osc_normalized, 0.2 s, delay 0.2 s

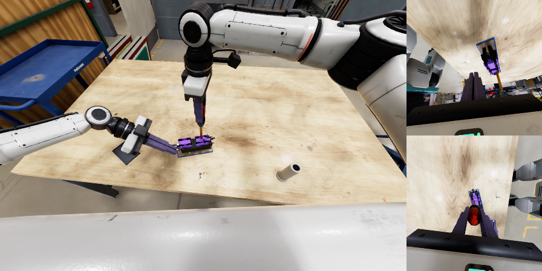R 469 -5 225, -1 -1 -100, -96 26 0, 30. L 392 103 113, -13 -78 -62, 99 -17 1, 2. Base. Head -2 56. Camera 140 -3 584, 56 -2 -83, -4 -100 0

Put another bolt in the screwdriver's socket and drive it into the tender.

[-0.010, 0.012, 0.132, 0.000, 0.000, 0.000, 0.68, 0.000, 0.000, 0.000, 0.000, 0.000, 0.000, 1.00, 0.000, 0.000, 0.000, 0.000, 0.000]
